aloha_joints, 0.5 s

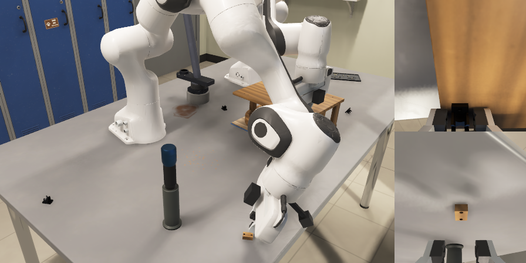R joints -3 42 -11 99 -11 59 -36, 635 -540 54, -36 -22 -91, 51 -86 0, 28. L joints 52 33 -9 100 6 47 34, 533 -106 145, 0 0 -100, 12 99 0, 24. Camera 939 -1093 620, -58 67 -47, 76 65 0
[0.916, 0.576, -0.154, 1.754, 0.111, 0.822, 0.589, 0.30, -0.058, 0.739, -0.192, 1.720, -0.193, 1.021, -0.629, 0.35]

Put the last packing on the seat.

[0.916, 0.572, -0.154, 1.754, 0.110, 0.824, 0.590, 0.29, -0.061, 0.752, -0.192, 1.717, -0.193, 1.011, -0.629, 0.35]
